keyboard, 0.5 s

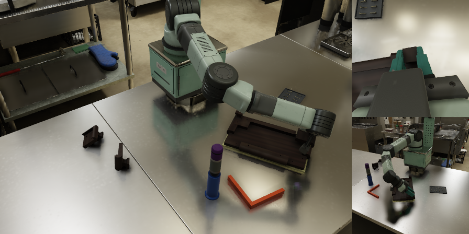R 500 810 872, 30 71 63, 90 1 -44, 28. Camera 882, 0 65 76, 100 0 0

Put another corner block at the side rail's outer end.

> a2 f10 x28
